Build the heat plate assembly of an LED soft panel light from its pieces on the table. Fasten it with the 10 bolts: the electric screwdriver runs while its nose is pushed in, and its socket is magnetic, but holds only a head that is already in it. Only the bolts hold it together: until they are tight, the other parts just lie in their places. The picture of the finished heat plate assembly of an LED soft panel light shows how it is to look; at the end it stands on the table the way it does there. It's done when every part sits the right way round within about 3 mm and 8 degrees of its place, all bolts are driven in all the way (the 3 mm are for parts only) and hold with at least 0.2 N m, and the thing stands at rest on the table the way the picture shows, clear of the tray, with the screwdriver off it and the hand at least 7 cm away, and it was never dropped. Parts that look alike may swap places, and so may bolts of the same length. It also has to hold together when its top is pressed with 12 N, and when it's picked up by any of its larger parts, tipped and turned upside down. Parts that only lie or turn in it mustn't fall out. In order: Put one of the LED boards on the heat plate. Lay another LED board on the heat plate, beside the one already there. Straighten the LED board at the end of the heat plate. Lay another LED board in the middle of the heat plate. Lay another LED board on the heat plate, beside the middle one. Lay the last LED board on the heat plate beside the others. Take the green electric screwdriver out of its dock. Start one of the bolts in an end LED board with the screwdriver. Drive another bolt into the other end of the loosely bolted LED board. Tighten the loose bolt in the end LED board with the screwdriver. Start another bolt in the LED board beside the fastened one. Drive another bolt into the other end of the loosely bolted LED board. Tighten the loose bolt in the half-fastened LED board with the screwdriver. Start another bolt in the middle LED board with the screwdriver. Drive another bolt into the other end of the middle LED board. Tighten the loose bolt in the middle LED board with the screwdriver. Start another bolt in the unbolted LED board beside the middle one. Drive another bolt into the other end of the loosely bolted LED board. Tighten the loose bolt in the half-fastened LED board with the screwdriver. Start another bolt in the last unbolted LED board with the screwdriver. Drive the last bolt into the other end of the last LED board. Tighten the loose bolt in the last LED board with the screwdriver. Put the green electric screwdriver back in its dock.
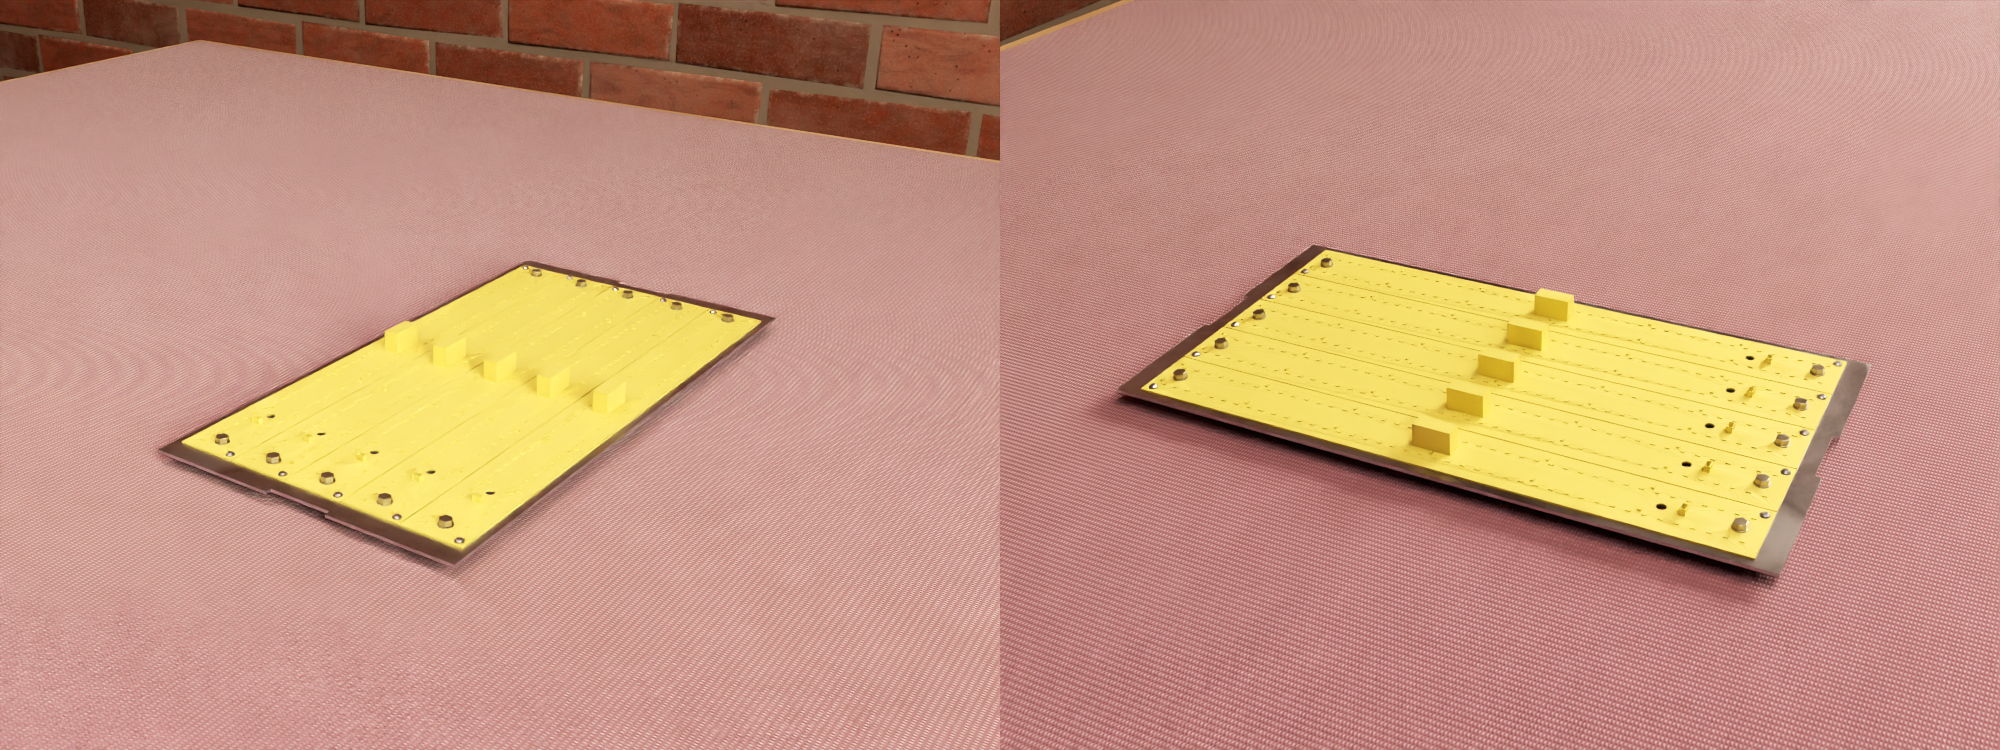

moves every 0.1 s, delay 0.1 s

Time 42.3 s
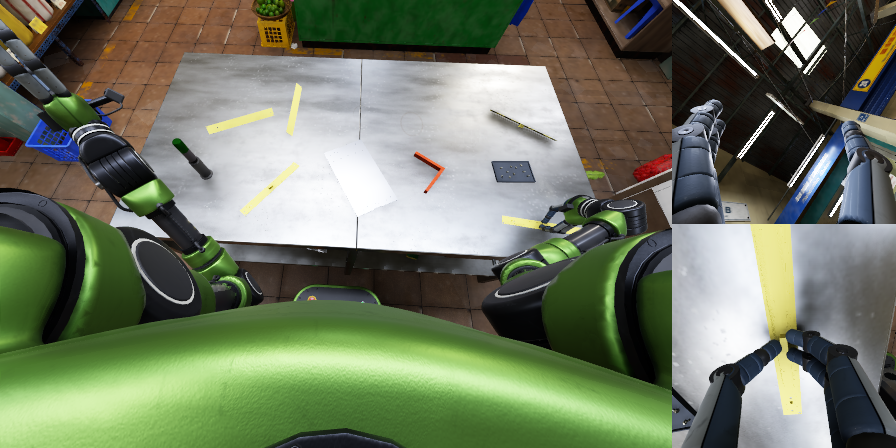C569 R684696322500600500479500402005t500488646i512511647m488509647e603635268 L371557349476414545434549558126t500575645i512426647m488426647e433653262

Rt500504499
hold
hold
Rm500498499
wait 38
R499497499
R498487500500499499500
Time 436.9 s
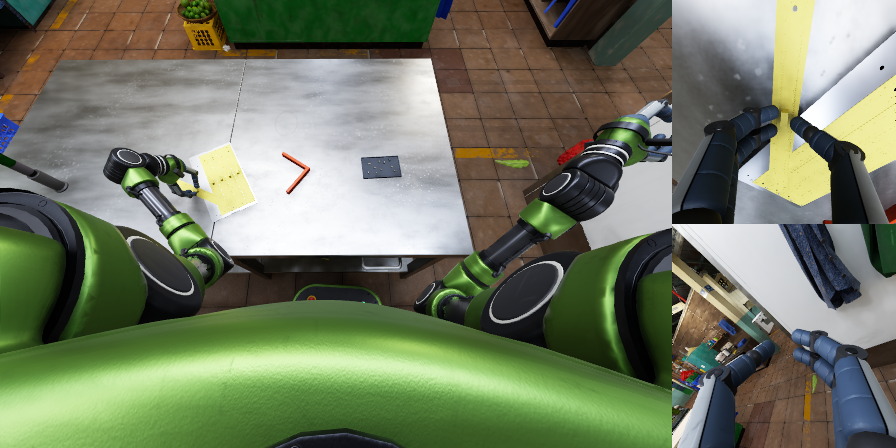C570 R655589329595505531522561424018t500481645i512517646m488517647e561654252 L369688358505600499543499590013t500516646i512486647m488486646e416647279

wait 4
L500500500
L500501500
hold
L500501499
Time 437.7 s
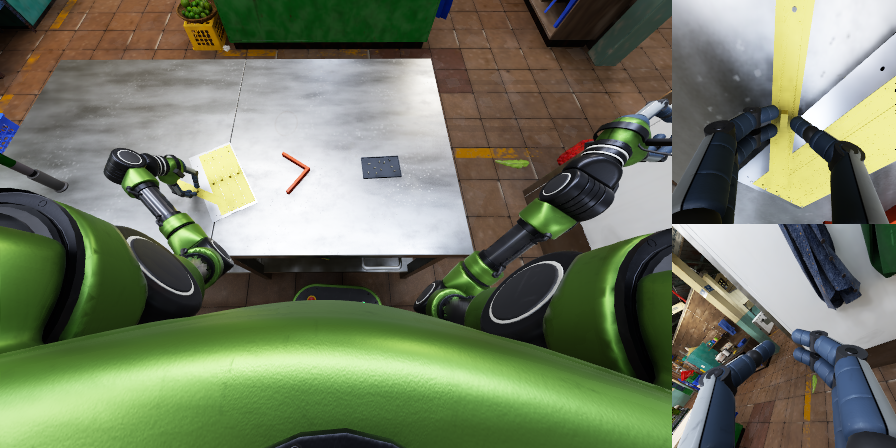C570 R655589329595505531522561424018t500481645i512517646m488517647e561654252 L368689358505600499543499590013t500516646i512486647m488486646e416646280

L500502499
L500503499
L501503499
L501502499
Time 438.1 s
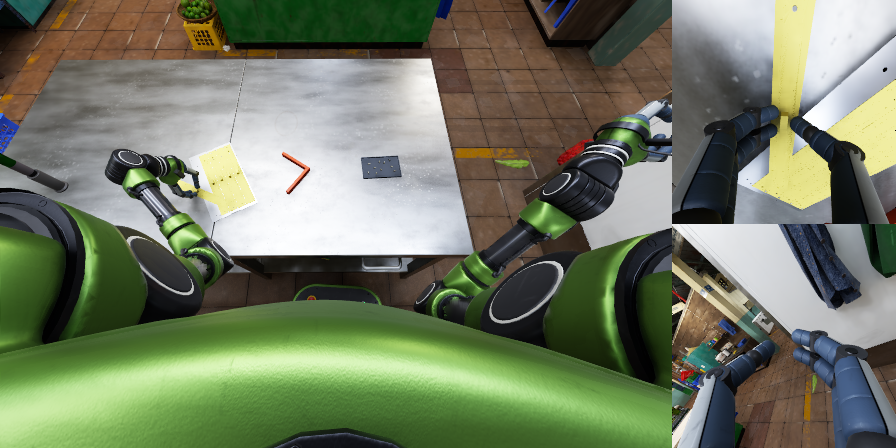C570 R655589329595505531522561424018t500481645i512517646m488517647e561654252 L368690358505600499543499590013t500516646i512486647m488486646e416646280

L501502499
L500499499
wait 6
L501499499
hold
L500499499t500496500i500504500m500503500
Lt500495500i500505500m500504500
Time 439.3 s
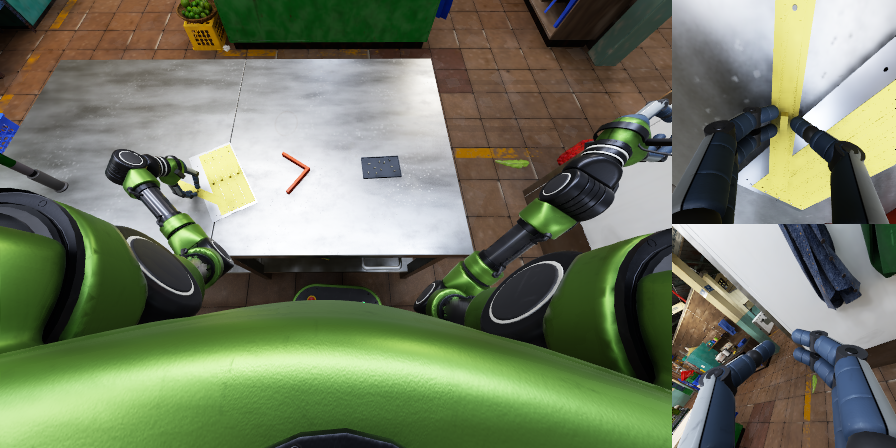C570 R655589329595505531522561424018t500481645i512517646m488517647e561654252 L368690358505600499543499590013t500516646i512486647m488486646e416647279

Lt500495500i500505500m500504500
L500499499t500499500i500501500m500502500
Lt500497498i500502499
Lm500501499
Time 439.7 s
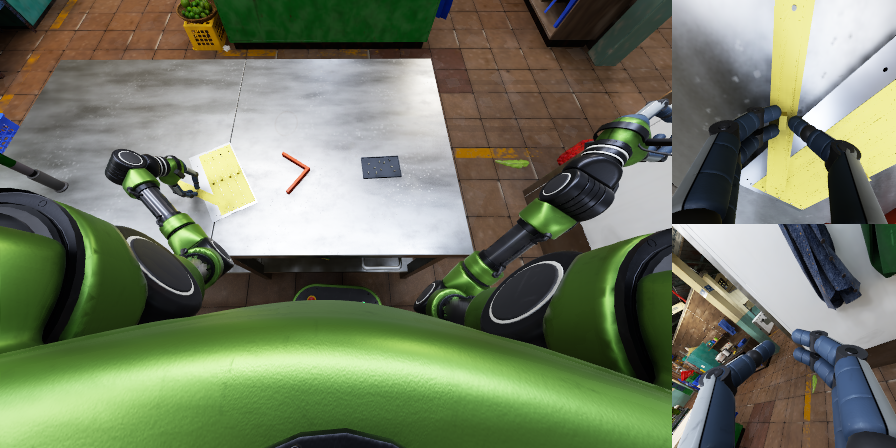C570 R655589329595505531522561424018t500481645i512517646m488517647e561654252 L368690358505600499543499590008t500513646i512488647m488488647e416646280

hold
Li500502499
Lt500498500
Lm500501500
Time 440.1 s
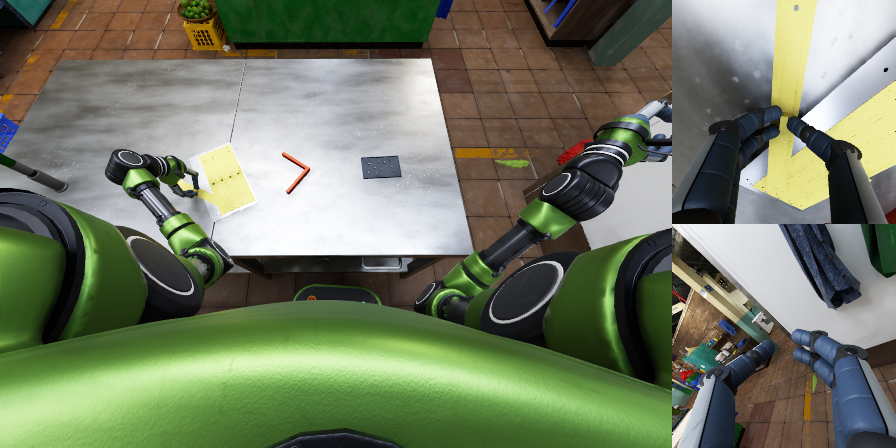C570 R655589329595505531522561424018t500481645i512517646m488517647e561654252 L368690358505600499543499590006t500512645i512489647m488489646e416647279

hold
hold
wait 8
Li500501500
hold
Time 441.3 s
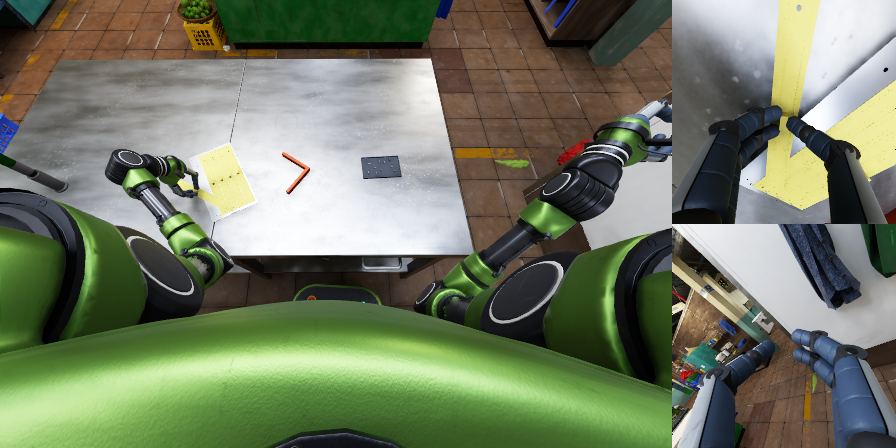C570 R655589329595505531522561424018t500481645i512517646m488517647e561654252 L368690358505600499543499590005t500511645i512489646m488489646e416647279

hold
Li500502499
hold
hold
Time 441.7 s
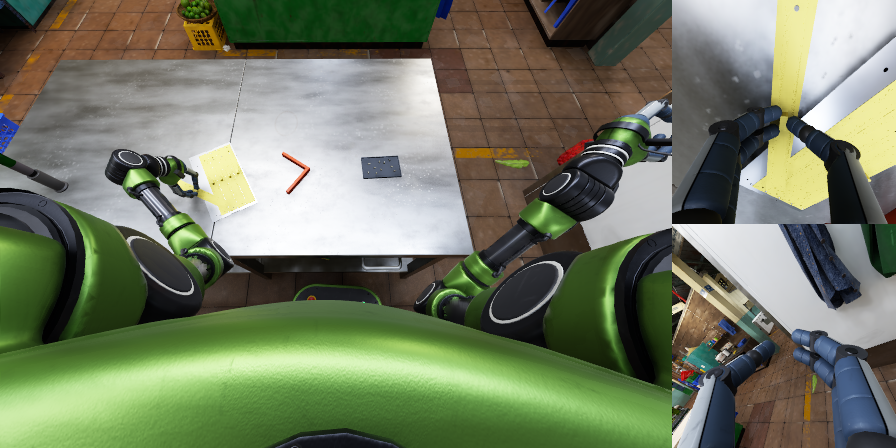C570 R655589329595505531522561424018t500481645i512517646m488517647e561654252 L368690358505600499543499590006t500511645i512489647m488488646e416647279

hold
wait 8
Lm500502499
hold
Li500501500
